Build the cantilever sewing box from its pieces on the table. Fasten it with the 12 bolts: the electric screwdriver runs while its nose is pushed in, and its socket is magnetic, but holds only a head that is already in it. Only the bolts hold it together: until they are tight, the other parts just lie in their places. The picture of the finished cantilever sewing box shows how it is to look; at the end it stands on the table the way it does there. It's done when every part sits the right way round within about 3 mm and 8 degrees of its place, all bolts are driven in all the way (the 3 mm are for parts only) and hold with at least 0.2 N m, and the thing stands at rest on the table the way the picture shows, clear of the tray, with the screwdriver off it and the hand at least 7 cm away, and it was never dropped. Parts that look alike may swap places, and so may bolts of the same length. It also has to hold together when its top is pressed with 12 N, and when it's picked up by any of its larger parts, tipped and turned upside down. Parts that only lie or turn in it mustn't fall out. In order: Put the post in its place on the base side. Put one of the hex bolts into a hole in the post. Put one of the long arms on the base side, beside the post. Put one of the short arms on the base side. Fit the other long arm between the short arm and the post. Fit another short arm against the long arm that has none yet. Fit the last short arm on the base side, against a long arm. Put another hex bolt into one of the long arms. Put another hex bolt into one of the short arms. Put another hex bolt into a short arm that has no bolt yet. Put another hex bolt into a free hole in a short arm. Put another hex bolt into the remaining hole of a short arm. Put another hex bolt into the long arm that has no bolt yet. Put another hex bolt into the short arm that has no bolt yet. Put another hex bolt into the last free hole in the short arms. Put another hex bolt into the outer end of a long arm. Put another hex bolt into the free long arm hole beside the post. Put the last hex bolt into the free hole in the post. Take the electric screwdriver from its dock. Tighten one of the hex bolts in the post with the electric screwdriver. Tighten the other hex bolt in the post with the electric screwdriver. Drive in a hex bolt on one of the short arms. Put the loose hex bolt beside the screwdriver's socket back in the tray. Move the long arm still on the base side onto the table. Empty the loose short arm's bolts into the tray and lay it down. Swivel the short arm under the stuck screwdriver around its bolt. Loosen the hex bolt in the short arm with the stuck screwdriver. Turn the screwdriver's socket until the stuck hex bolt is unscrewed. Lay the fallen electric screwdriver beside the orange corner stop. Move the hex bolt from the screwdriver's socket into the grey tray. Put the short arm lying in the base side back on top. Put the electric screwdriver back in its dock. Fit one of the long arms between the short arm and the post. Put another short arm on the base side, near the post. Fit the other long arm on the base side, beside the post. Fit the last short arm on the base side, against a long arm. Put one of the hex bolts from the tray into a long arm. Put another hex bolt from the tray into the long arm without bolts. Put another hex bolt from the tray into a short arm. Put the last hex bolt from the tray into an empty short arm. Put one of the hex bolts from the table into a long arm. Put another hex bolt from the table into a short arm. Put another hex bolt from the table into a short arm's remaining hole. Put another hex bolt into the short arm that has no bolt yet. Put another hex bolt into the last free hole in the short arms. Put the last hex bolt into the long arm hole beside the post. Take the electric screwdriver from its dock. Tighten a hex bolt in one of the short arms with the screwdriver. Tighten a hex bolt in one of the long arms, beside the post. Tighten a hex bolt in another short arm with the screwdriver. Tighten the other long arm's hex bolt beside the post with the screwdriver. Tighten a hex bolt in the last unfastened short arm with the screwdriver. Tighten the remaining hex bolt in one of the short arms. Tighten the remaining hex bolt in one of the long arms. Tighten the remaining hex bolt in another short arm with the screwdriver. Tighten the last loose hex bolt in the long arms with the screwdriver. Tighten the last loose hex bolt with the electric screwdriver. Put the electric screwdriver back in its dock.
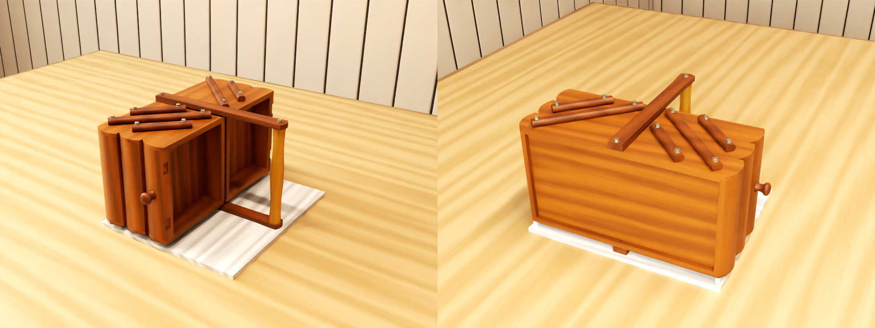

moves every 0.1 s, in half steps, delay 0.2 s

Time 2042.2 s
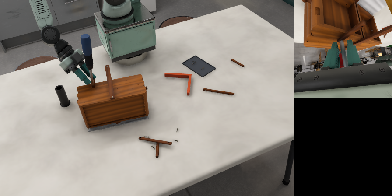C544 R429685469559573465551500586022e381582542

hold
hold
hold
hold
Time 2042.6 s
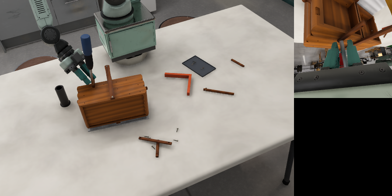C544 R429685469559573465551500586022e381582542

R499500499500500506500
R497500497500500514478
R497498497500500511500
R499500499500500506500
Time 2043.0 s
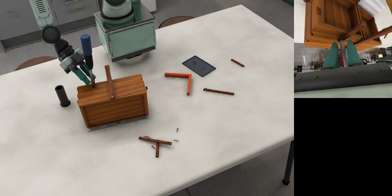C544 R428685469555576465551503586022e383579541

R499500499
hold
R501500499500488500500
R503500497499474499500
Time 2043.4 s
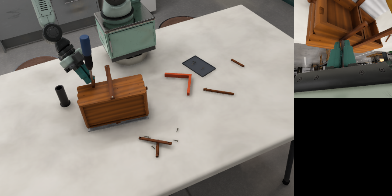C544 R428685469553577465551504586010e384578541

R503500497499466499500
R503500497499464499500
R503500497499464499500
R504500496501466499500
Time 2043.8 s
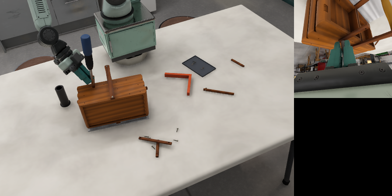C544 R428685469560577478530504595010e385580536

R504500496501466499500
R504500499499464499500
R506500497499464499500
R506502497500464497500
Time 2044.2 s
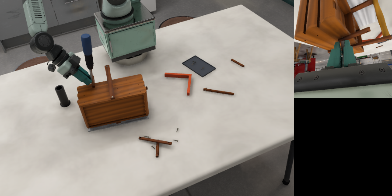C544 R428685468563577494504504600010e385583530

R506502497500464497500
R504502499499466499500
R504500499499466499500
R504500499500464500500
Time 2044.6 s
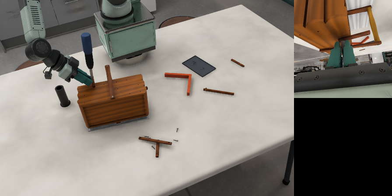C544 R428685468563577511478504597010e386588524

R506502500500464500500
R506502500500464500500
R506502500500466497500
R506502500501464499500
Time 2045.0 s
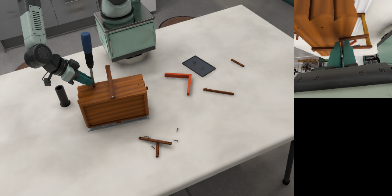C544 R428685468557577528452504588010e389591517

R504500499500464500500
R504500499499464499500
R506502500500466497500
R504502502501466499500
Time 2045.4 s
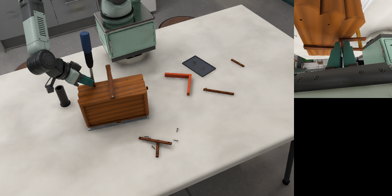C544 R428685467548577542430504572010e392595511

R504502502500464500500
R504500502500464500500
R504500502501464499500
R506502503501464499500
